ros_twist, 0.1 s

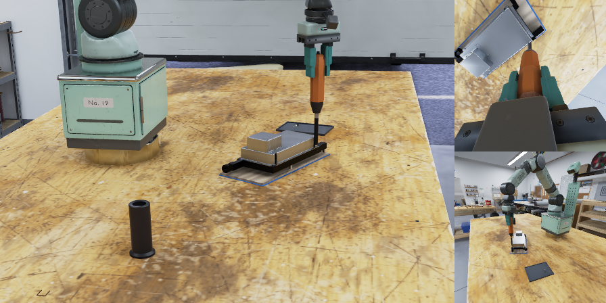R 517 18 230, -1 0 -100, 82 58 0, 32. Camera 637 -1728 570, -19 94 -30, 98 19 -2

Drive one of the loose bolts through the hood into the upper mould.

twist: {linear: {x: 0.000, y: 0.000, z: -0.004}, angular: {x: 0.00, y: 0.00, z: 0.00}}
gripper: {position: 0.000}
